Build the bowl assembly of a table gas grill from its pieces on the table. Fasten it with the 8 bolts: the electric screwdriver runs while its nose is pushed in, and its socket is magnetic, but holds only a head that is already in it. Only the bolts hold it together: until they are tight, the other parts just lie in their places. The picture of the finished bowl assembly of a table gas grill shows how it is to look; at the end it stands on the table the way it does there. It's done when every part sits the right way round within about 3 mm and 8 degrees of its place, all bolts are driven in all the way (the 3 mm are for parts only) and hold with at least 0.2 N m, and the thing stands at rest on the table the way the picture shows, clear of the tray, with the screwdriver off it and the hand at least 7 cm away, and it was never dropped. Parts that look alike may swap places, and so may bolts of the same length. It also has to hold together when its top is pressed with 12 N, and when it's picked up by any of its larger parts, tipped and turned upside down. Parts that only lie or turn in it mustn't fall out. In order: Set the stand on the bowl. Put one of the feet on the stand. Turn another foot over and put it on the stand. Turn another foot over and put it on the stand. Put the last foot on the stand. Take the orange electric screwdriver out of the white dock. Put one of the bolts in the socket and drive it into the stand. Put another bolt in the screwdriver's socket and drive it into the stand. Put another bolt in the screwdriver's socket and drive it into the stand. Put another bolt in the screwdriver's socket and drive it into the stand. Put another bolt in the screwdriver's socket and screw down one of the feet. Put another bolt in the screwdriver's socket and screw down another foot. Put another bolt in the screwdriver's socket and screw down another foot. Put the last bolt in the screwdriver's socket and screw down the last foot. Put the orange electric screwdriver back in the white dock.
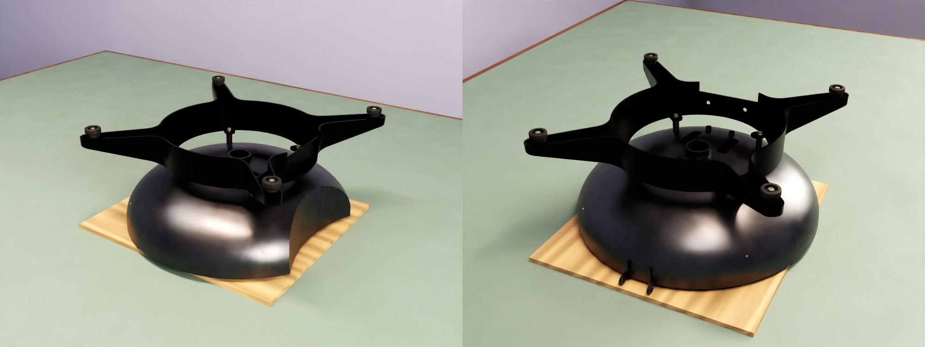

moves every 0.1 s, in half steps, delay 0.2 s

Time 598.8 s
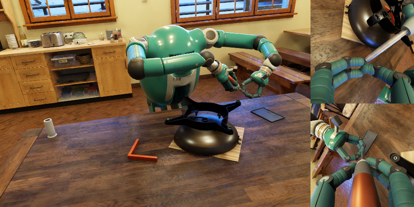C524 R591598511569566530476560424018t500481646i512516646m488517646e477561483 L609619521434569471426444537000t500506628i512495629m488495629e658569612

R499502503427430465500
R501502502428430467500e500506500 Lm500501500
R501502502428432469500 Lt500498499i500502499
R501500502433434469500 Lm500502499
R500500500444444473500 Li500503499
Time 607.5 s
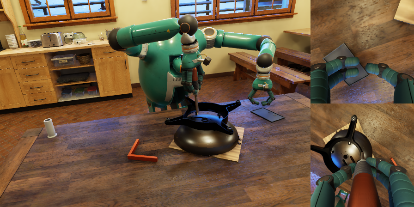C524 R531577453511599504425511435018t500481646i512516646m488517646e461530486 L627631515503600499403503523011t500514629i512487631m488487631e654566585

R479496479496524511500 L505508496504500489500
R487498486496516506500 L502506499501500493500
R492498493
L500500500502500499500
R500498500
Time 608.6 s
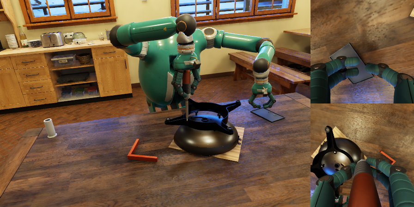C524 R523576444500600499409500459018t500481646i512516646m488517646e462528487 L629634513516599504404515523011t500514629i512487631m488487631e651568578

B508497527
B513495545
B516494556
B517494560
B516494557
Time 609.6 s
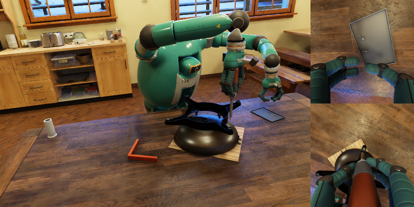C524 R566577439500600499423500437018t500481646i512516646m488517646e495528465 L649634533514599508401514497011t500514629i512487631m488487631e654568602

hold
hold
hold
hold
hold
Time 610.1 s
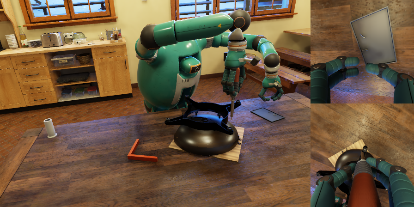C524 R565576440501600499423500437018t500481646i512516646m488517646e495528465 L649634534514599508401515497011t500514629i512487631m488487631e654568602

hold
hold
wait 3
R500500500 L500502500
R497506497 L500514500
R492514497 L501526502
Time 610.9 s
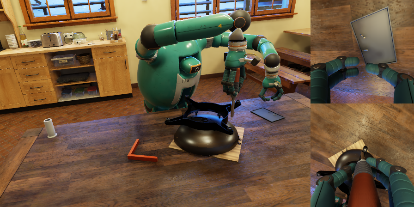C524 R566576440501600499423500437018t500481646i512516646m488517646e495528465 L649634534514599508401515497011t500514629i512487631m488487631e654568602

R489518494 L501536502
R490518493 L499538503
R493514494 L499530503
R495510498 L501518502
L501508502
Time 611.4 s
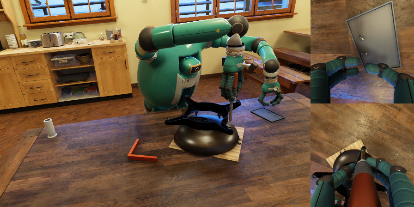C524 R564581438501600499423500437018t500481646i512516646m488517646e493530464 L649642534514599508401514497011t500514629i512487631m488487631e654571602

hold
hold
hold
hold
hold
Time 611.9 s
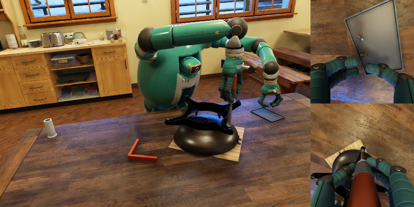C524 R563582438501600499423500437018t500481646i512516646m488517646e493530464 L649643534514599508401514497011t500514629i512487631m488487631e653572602

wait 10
R502500499
R503504497
R503506497
R503506497
R503504497
R501504497
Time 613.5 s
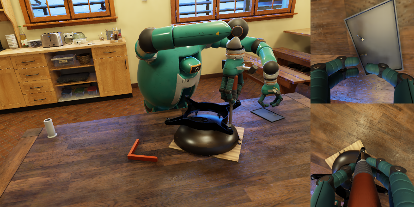C524 R564583438501600499423500437018t500481646i512516646m488517646e493531464 L649643534514599508401515497011t500514629i512487631m488487631e653572602

R500504500t500520492
R498506501
R498504501
R500504500t500519492i500487495
R500504500
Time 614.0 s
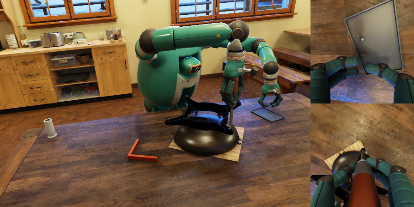C524 R564584437501600499423500437018t500481646i512516646m488517646e494532463 L649643534514599508401515497011t500514629i512487631m488487631e653572602

R500504500i500488495m500483493
R500502500t500518492
R501502502
R501504502
R500504500
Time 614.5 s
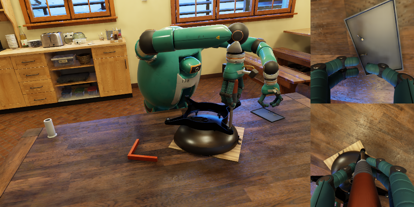C524 R564586437501600499423500437018t500481646i512516646m488517646e493532463 L649643534514599508401514497011t500514629i512487631m488487631e653572602

R500504500
R500498500t500519492
hold
hold
hold
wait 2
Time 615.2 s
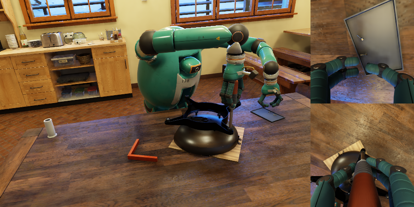C524 R564587437501600499423500437018t500481646i512516646m488517646e493533463 L649643534514599508401514497011t500514629i512487631m488487631e653572602

hold
R497500499
R496500500
hold
R499500498
R501500497
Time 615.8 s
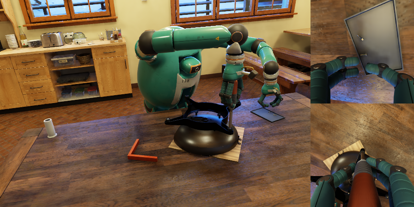C524 R563587437501600499423500437018t500481646i512516646m488517646e493533463 L649643534514599508401515497011t500514629i512487631m488487631e653572602

R504500498
R503500501
R502500504
R502500504
R500502504
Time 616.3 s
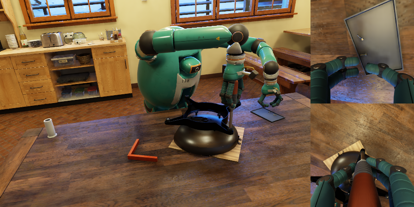C524 R564587437500600499423500437018t500481646i512516646m488517646e493533463 L649643534514599508401515497011t500514629i512487631m488487631e653572602

hold
R496500502t500518492
R495500498
hold
R498500496t500519492
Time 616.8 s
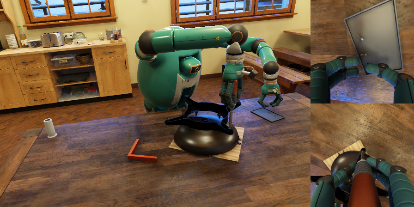C524 R564587438501600499423500437018t500481646i512516646m488517646e493533463 L649643534514599508401514497011t500514629i512487631m488487631e653572602

hold
Ri500487495
hold
hold
Ri500488495
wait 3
R501500497
hold
R503502497
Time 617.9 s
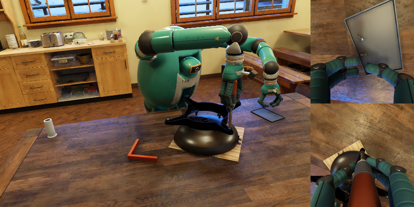C524 R563587437501600499423500437018t500481646i512516646m488517646e493533463 L649643534514599508401515497011t500514629i512487631m488487631e653572602

hold
R503500501
R503500503
R503500503
R502500504
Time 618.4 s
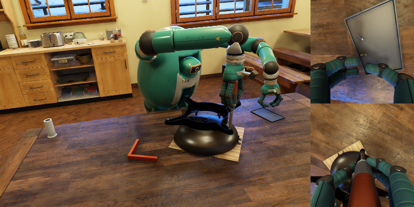C524 R564587437500600499423500437018t500481646i512516646m488517646e493533463 L649643534514599508401515497011t500514629i512487631m488487631e653572602

hold
R499498503
R497498503
hold
R497500499
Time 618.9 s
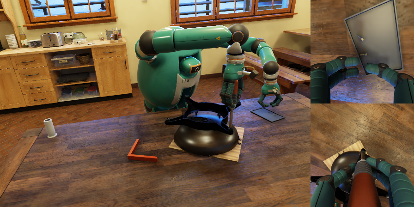C524 R564587438500600499423500437018t500481646i512516646m488517646e493533463 L649643534514599508401514497011t500514629i512487631m488487631e653572602

R497500499
R497500499
R497500499
R498500496
R501500497
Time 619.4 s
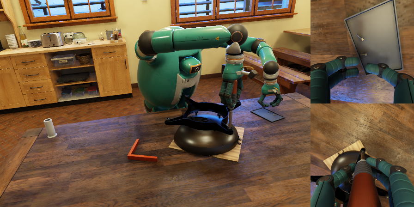C524 R563587438501600499423500437018t500481646i512516646m488517646e493533463 L649643534514599508401515497011t500514629i512487631m488487631e653572602

R504500500
hold
R503500501
hold
hold
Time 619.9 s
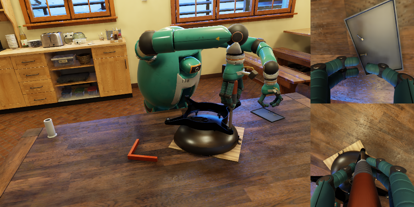C524 R564587437500600499423500437018t500481646i512516646m488517646e493533463 L649643534514599508401515497011t500514629i512487631m488487631e653572602

hold
hold
hold
R500500500
R500504500
R500508500
R500512500
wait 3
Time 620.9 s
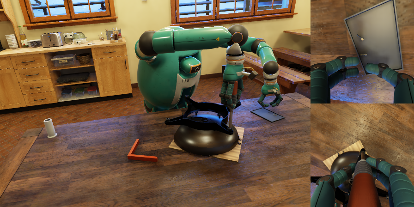C524 R564587438501600499423500437018t500481646i512516646m488517646e493533463 L649643534514599508401515497011t500514629i512487631m488487631e653572602

hold
R500506500
R500500500
R500496500
hold
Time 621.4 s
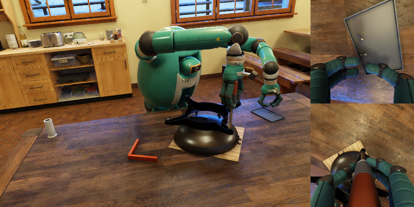C524 R564587438500600499423499437018t500481646i512516646m488517646e493533463 L649643534514599508401514497011t500514629i512487631m488487631e653572602

R500498500
hold
hold
hold
R502500499
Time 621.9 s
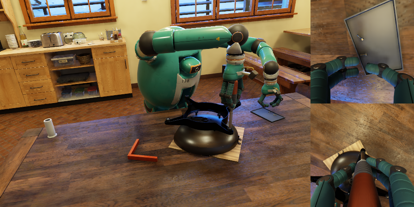C524 R564587438500600499423500437018t500481646i512516646m488517646e493533463 L649643534514599508401515497011t500514629i512487631m488487631e653572602

R502506499
R500508500
R500508500
hold
hold
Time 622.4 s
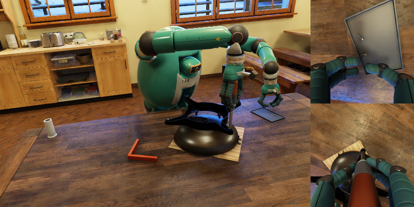C524 R564587438500600499423500437018t500481646i512516646m488517646e493533463 L649643534514599508401515497011t500514629i512487631m488487631e653572602

hold
R500508500
R500510500
R500510500
R500510500
hold
R500510500
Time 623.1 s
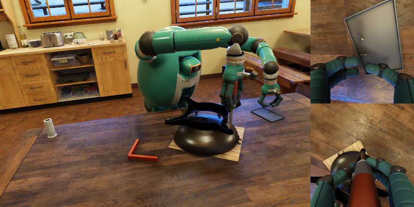C524 R564588438500600499423500437018t500481646i512516646m488517646e493534463 L649643534514599508401515497011t500514629i512487631m488487631e653572602

R500510500
L502504499499500503500
R500510500 L505508496496500506500
L506514495494500511500
R500510500 L508520494493500514500
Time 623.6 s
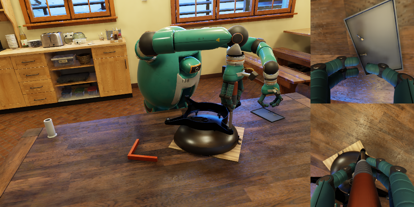C524 R564588438500600499423499437018t500482646i512516646m488517646e493534463 L649643534514599508401514497011t500514629i512487631m488487631e653572602

L509522496493500514500
L506518495494500511500
R499512498 L505512496495500509500
L503508497496500506500
R500510500 L504504498
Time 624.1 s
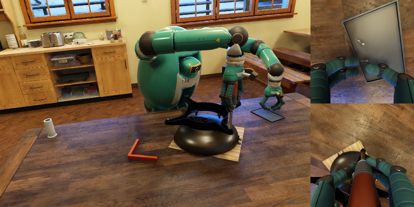C524 R564588438500600499423499437018t500482646i512516646m488518646e493534463 L651648533502600502400502497011t500514629i512487631m488487631e653575605

Ri500487495 L502502499
hold
R500510500
hold
R500512500
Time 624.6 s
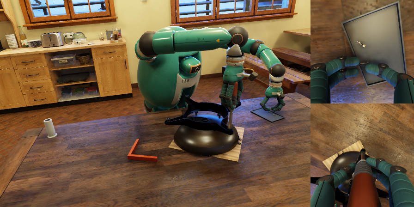C524 R564588438500600499423499437018t500482646i512516646m488517646e493534463 L651649533500600501400500497011t500514629i512487631m488487631e653575606

L502502499
L502504499
L500506500
L500506500
L500506500
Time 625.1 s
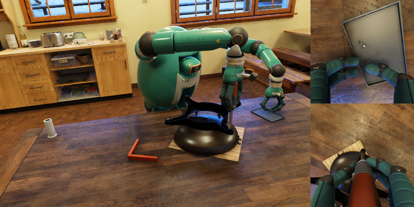C524 R564589438500600499423499437018t500482646i512516646m488517646e493534463 L651650533500600501400500497011t500514629i512487631m488487631e653576606

R500512500 L499506498
hold
L500500500t500500501
hold
hold
